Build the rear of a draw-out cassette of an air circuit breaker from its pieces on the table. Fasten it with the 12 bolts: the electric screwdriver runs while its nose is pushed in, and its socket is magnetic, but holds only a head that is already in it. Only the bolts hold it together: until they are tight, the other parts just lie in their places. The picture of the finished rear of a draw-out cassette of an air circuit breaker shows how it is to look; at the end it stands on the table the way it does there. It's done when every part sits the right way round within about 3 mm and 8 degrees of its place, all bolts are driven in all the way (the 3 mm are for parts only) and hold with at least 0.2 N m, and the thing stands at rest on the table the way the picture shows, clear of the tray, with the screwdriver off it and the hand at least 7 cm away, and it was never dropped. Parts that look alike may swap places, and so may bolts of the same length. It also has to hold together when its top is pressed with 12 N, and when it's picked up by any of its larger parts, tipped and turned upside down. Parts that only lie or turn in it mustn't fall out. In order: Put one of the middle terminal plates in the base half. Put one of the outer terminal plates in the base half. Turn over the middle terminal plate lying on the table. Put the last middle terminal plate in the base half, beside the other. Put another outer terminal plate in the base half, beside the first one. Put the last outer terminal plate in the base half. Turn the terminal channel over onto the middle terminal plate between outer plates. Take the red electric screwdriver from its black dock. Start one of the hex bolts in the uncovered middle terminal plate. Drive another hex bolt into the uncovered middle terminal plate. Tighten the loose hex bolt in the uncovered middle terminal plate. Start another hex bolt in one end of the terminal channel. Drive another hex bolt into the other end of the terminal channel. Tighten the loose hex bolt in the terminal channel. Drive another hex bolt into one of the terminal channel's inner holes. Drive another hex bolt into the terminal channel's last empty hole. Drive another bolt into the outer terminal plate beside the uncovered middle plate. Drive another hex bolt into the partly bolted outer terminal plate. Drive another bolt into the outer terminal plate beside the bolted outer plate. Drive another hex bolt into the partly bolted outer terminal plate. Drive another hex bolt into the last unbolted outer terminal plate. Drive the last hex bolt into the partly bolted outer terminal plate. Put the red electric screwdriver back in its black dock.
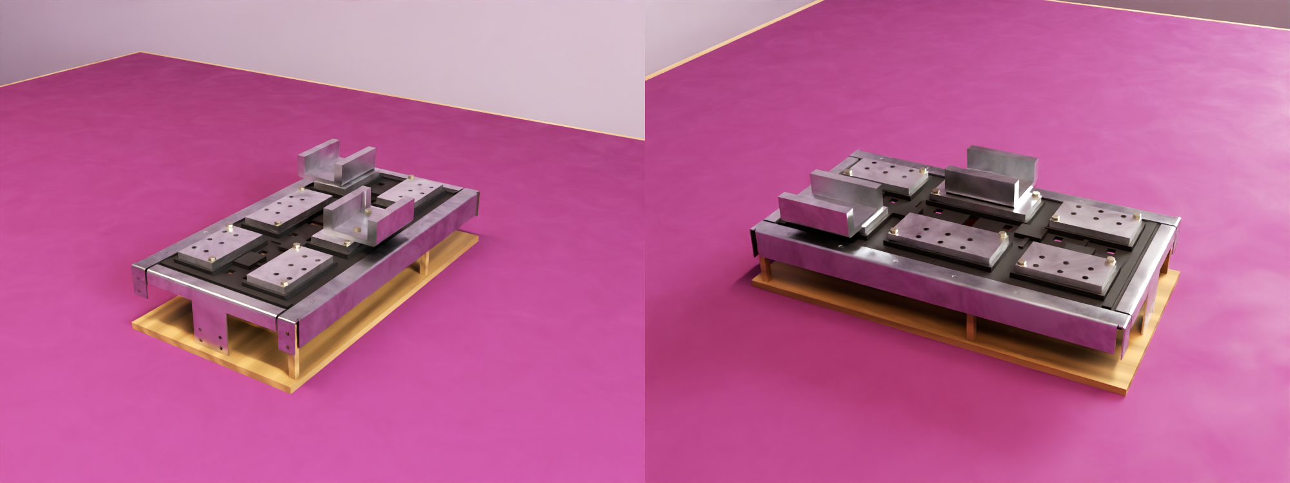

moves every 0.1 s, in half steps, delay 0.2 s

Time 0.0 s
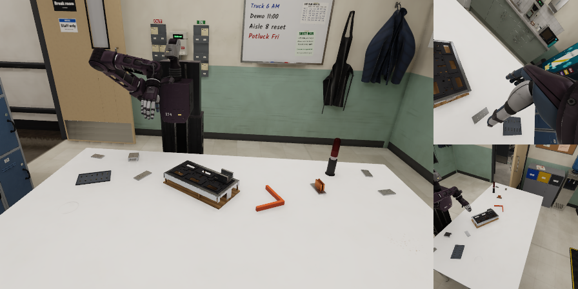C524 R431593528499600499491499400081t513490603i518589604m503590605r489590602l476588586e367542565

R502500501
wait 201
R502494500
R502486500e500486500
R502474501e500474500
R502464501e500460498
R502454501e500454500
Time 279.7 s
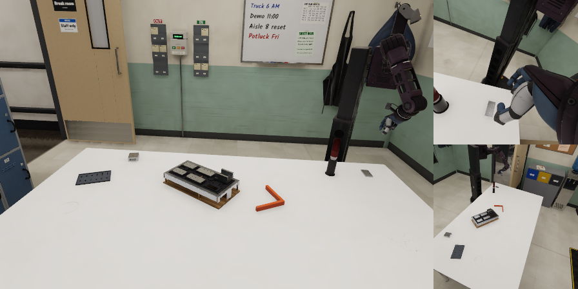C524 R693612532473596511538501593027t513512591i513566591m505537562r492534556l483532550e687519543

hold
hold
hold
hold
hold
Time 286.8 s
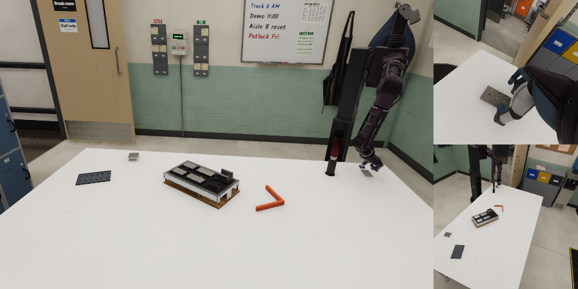C524 R698666539505595530599499485030t513510591i513569591m505537562r492534556l483532550e693564538

R503520503
R502516501
hold
R502500501
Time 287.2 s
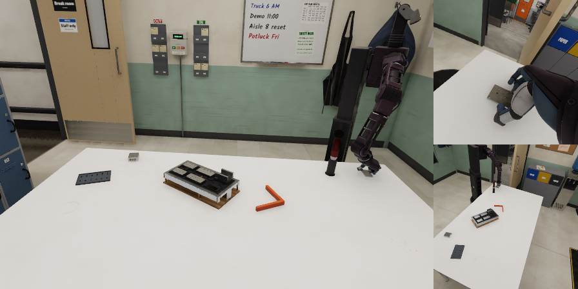C524 R698670541507593537599499486030t513510591i513569591m505537562r492534556l483532550e696572540

hold
hold
hold
hold
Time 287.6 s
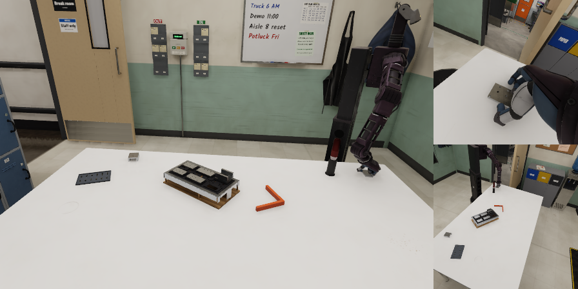C524 R698671541507593537599499485030t513510591i513569591m505537562r492534556l483532550e696573541

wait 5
R502502500
hold
R502504501
R500504502
R500506500
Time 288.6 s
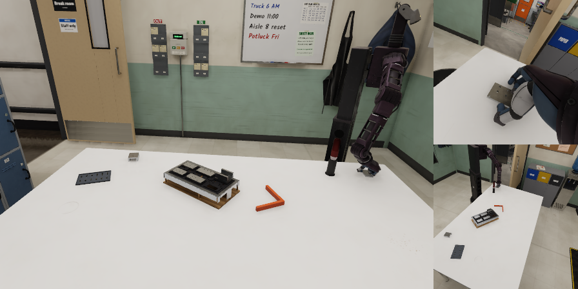C524 R698672541507593537599499485030t513510591i513569591m505537562r492534556l483532550e696574541

R500506500
hold
R502504501
R502498501
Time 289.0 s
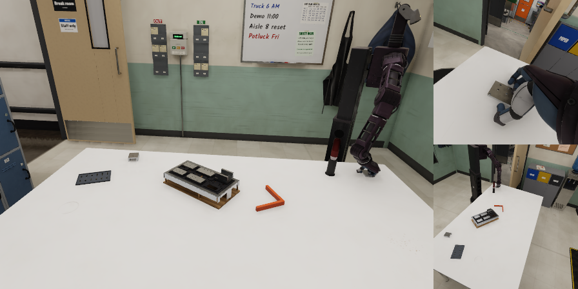C524 R698673541507593537599499485030t513510591i513569591m505537562r492534556l483532550e697575542

hold
Rt500499500
hold
hold
hold
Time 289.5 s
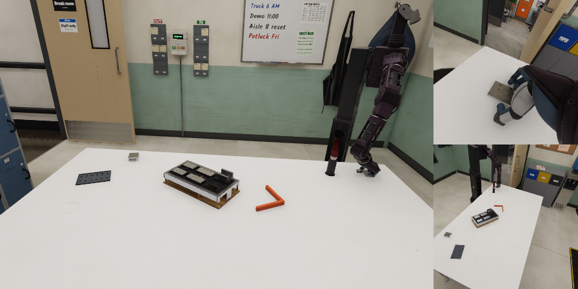C524 R698673541507593537599499485030t513510591i513569591m505537562r492534556l483532550e697575542

hold
R502500501
R502502501
R502502501
R502498501
Rt499500500
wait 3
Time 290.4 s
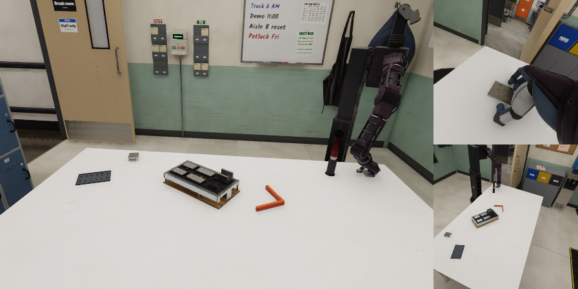C524 R698673541506593537599499485030t513510591i513569591m505537562r492534556l483532550e697575542

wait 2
R502500501t500503500i500495500
Rt501505500
Rt500504500i500499500
Rt501506499i501495499m500500499r500500499
Rt501510498i502490497m500500497r500500497l500500498
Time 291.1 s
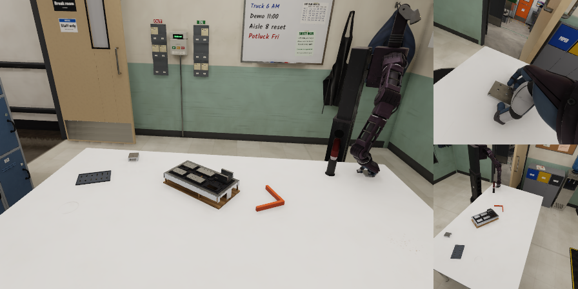C524 R698673541506593537599499485025t513513591i513565591m505537562r492534556l483532550e697575542

Rt501512497i502488496
Rt501509498i501492498m500500497l500500498
Rt501511497i501490497m500500497r500500498l500500498
Rt501513496i502488496r500500498
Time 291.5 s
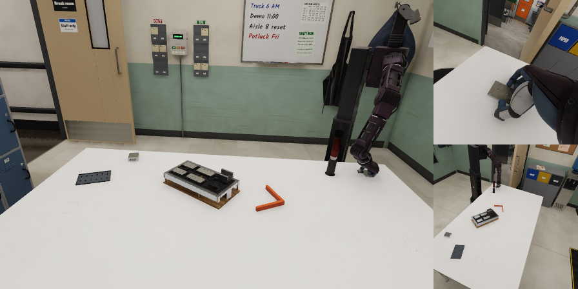C524 R698673541506593537599499485019t514517590i514561590m505537559r492534553l482533548e697576542

Rt501514496i502487496m500500497r500500498l501501498
Rt501515495i502486495r500500498
Rt501516495m500500498r500500498l500501498
Rt501516494i502485494m500501498r500500498
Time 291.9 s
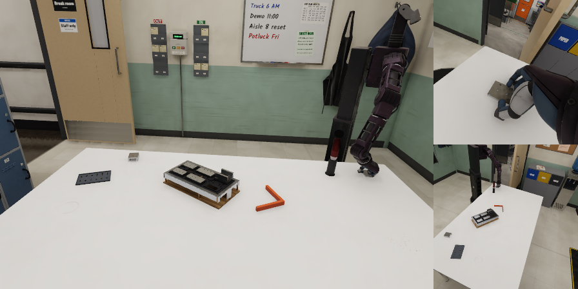C524 R698673541507593537599499485019t514517591i514561591m505537556r492534551l483533546e697575542

hold
Rr500501499l500501499
Rm500500499
Rr499501499l500501499
R502498501
R503494503r500501499
R502488501r500501499
R500482502r500501499
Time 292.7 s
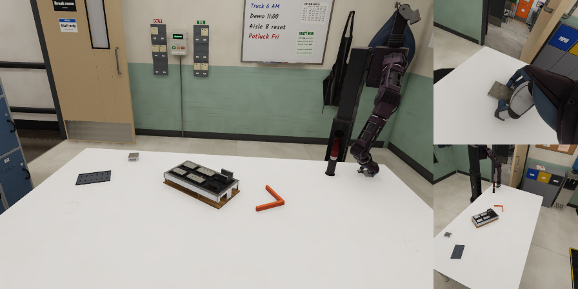C524 R698673541507593537599499486019t514517591i514561591m505538553r491535548l482535543e697575542

R500480502
R502480501
R502482500
R502486500
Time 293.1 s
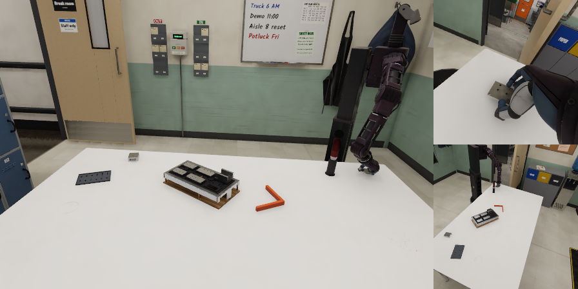C524 R698670541506593537599499485019t514517591i514561591m505538553r492536547l482535543e696572540

hold
R502496501
hold
hold
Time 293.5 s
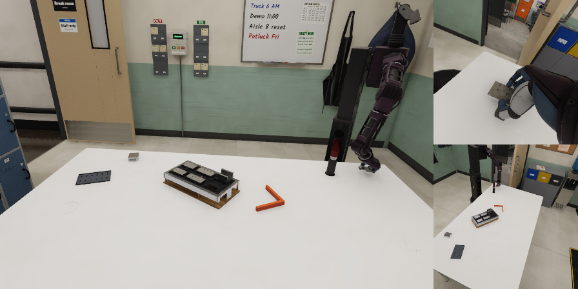C524 R698668541506593537599499485019t514517591i514561591m505538553r492536547l482535543e695569539

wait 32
R502496500
R502490500
R502482500
R500472502
R500462502
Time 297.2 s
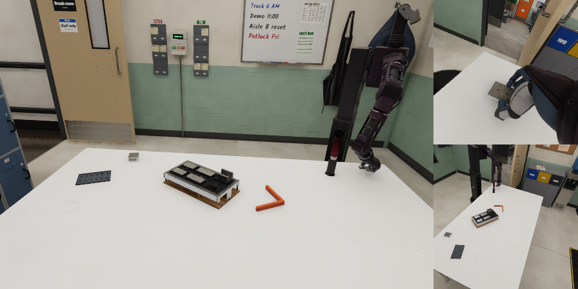C524 R698667541506593537599499485019t514517591i514561591m505538553r492536547l482535543e695568539

R500450502
R504438501
R504428501
R502420500
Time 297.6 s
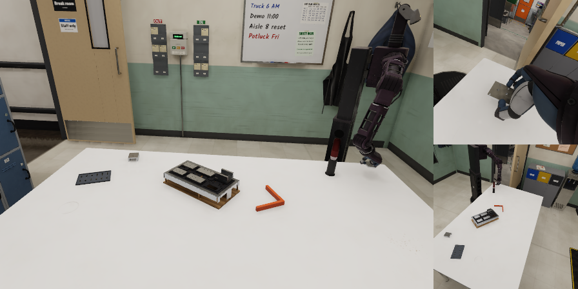C524 R698658541506593536599499485019t514517591i514561591m505538553r492536547l482535543e692560538

R501410498
R502406500
R504406501
R504414501
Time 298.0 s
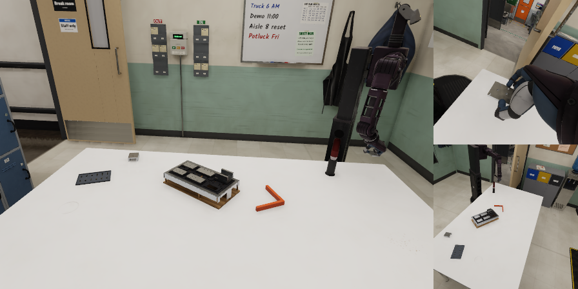C524 R698642540506593536599499486019t514517591i514561591m505538553r492536547l482535543e685542540

R502424500
R500438500
R500448500
R500458502
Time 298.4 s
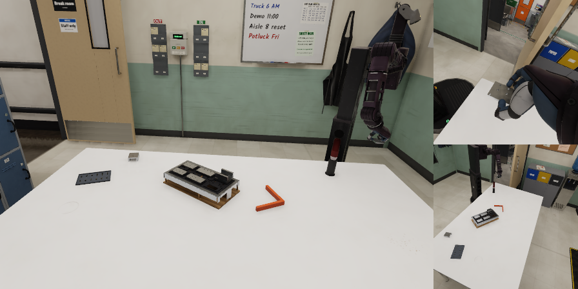C524 R698625540506593536599499486019t514517591i514561591m505538553r492536547l482535543e681526546

R500470502
R501482504
R503492503
R502496501
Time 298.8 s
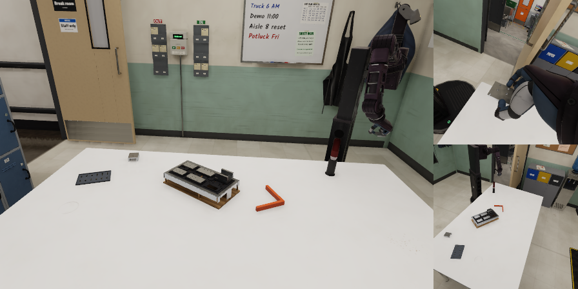C524 R698618541506593537599499486019t514517591i514561591m505538553r492536547l482535543e680518549

hold
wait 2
B499499499
B495494496
B488486489
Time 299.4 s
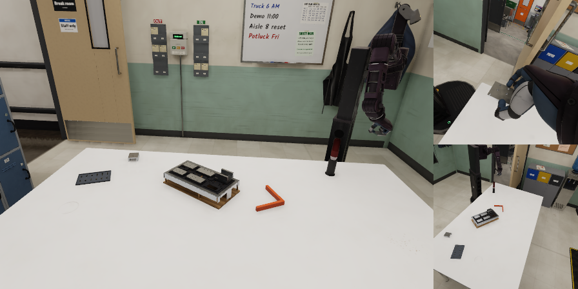C524 R698617541506593537599499486019t514517591i514561591m505538553r492536547l482535543e680517549

B479476481
B470467474
B463460469
B459455465
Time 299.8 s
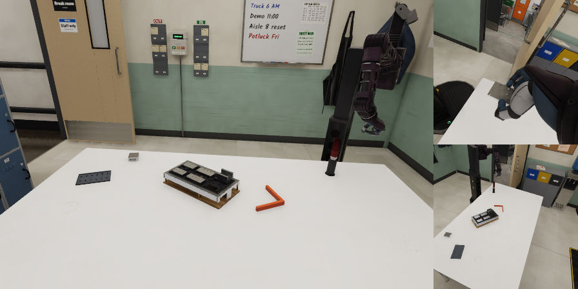C524 R686617540507593537598499482019t514517591i514561591m505538553r492536547l482535543e671518549

B456452463
B457453463
B457454463
B461458466
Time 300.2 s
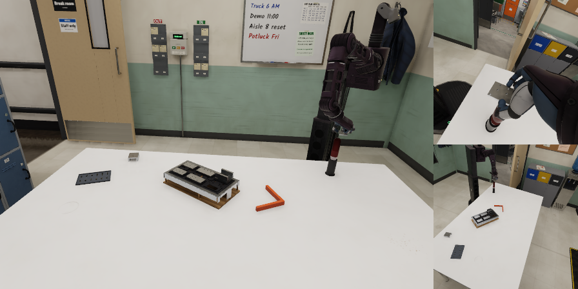C524 R649617540512593536596499472019t514517591i514561591m505538553r492536547l482535543e637518551

B465462470
B473470476
B481478483
B490488491
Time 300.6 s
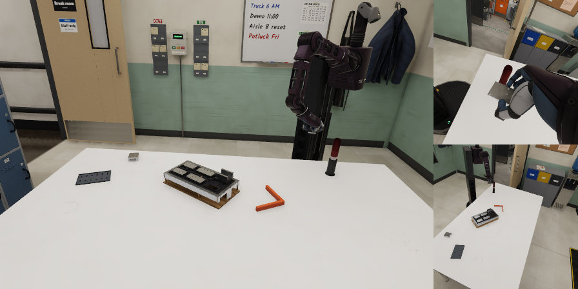C524 R616617545515593534593499463019t514517591i514561591m505538553r492536547l482535543e604517557

B496494496
B496492494
Rt500516494 B492482489
B486471483
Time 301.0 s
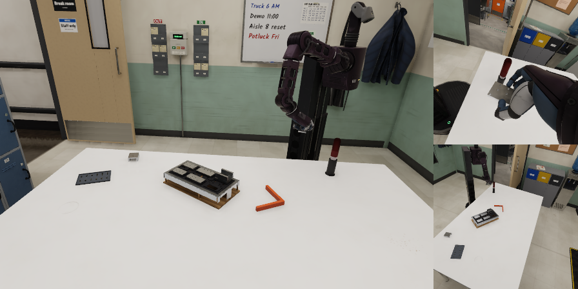C524 R608617546516593534592499460019t514517591i514561591m505538553r492536547l482535543e593517559

B482462477
B478456472
B476452469
B474449468
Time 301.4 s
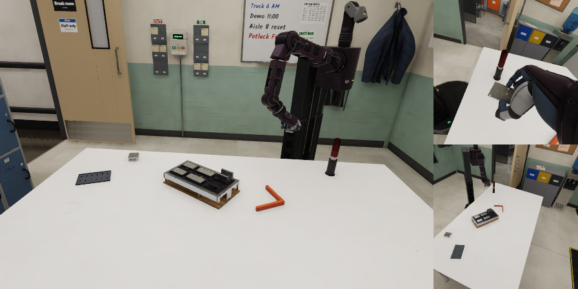C524 R589617546518593533589499455019t512518591i514561591m505538553r492536547l482535543e578518560

B474447467
B473446466
Rt502516494 B475449468
B477453471
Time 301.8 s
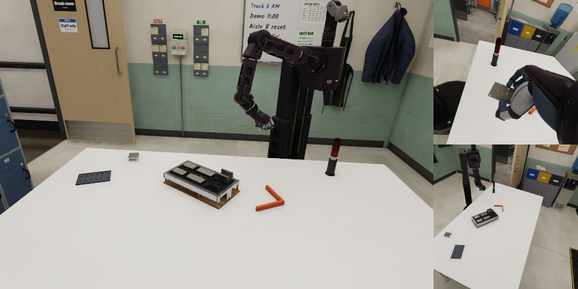C524 R557617549521593531585499447019t512518591i514561591m505538553r492536547l482535543e548518564

B480459475
B484468480
B489477485
B494486491
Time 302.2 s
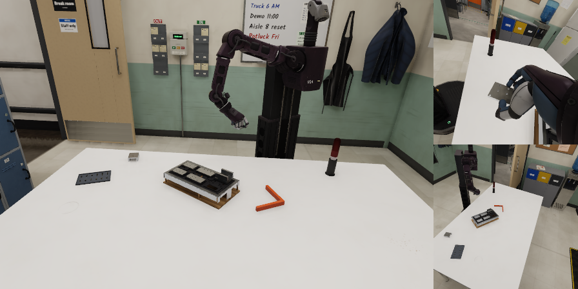C524 R529617554524593529580499440019t512518591i514561591m505538553r492536547l482535543e521517570

hold
hold
hold
hold
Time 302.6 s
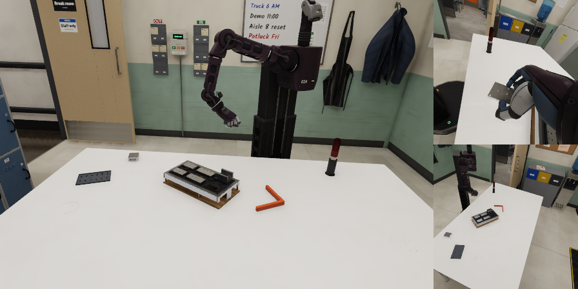C524 R522617556524593529579499438019t512518591i514561591m505538553r492536547l482535543e511517573

hold
hold
Rt503516495
hold
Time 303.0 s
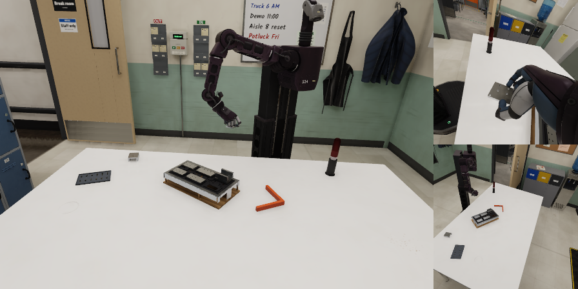C524 R522617556524593529579499438019t512518591i514561591m505538553r492536547l482535543e512518572

hold
hold
Rt501516494
hold
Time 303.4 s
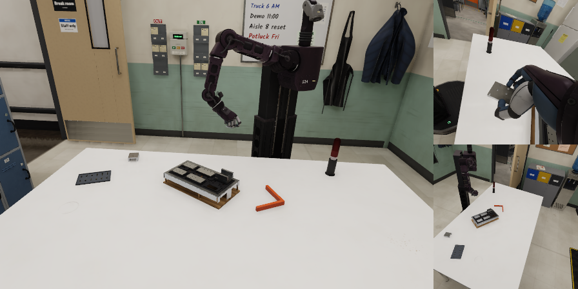C524 R523617556524593529579499438019t514518591i514561591m505538553r492536547l482535543e512517572

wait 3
R501500494500502500500
R499504486499506502500
R494508477499510504500
R491514469499514504500
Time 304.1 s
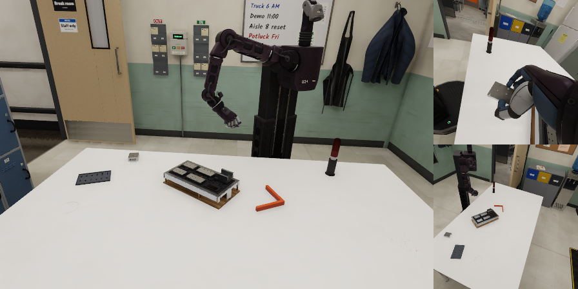C524 R522617556524593529578499438019t514518591i514561591m505538553r492536547l482535543e512518572

R487520456497518507500
R485526444496522509500
R480532433496528509500
R476536425494532510500
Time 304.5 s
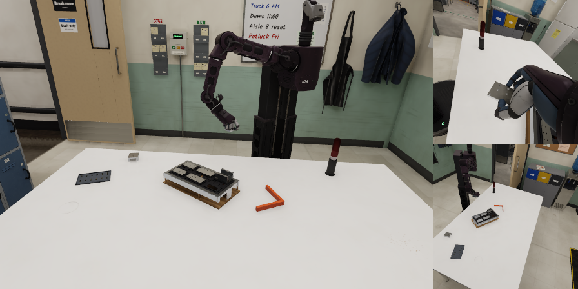C524 R520620549524594525572500431019t514518591i514561591m505538553r492536547l482535543e511520571

R475538422494536510500
R477536421494538510500
R478534423494538508500
R478534423493538506500
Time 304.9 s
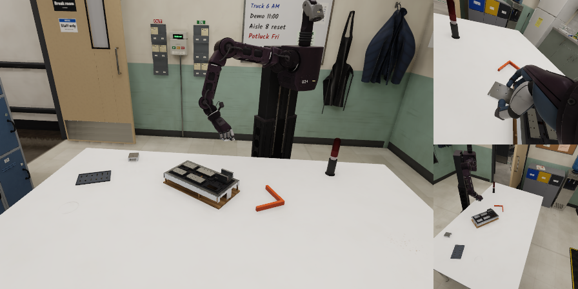C524 R515628534523596518556502417019t514518591i514561591m505538553r492536547l482535543e510528568

R480534425495538503500
R482530424495540503500
R481528428495540503500
R480524435494538501500
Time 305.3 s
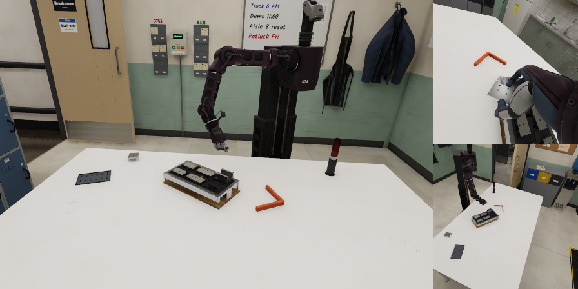C524 R510635519523597508532500405019t514518591i514561591m505538553r492536547l482535543e511536563

R481522439494538499500
R484522442495538497500
R487520446495538497500
R489520447495540495500
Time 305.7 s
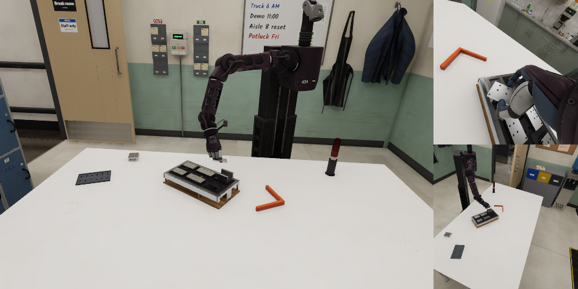C524 R505640505524597499506498400019t514518591i514561591m505538553r492536547l482535543e513544559

R490518451495538495500
R489516455494538493500
R488516460496538493500
R489516462496538491500
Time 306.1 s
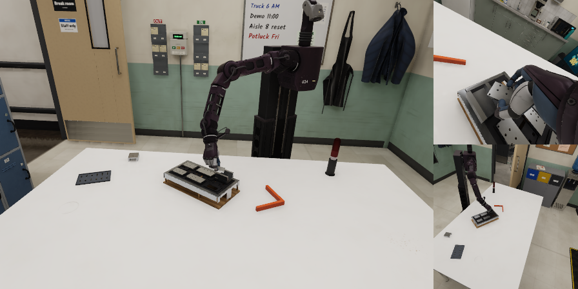C524 R503645494527596490479495402019t514518591i514561591m505538553r492536547l482535543e515552555

R491514463496534491500
R492510467496532493500
R494510473498528492500
R495510481499522494500
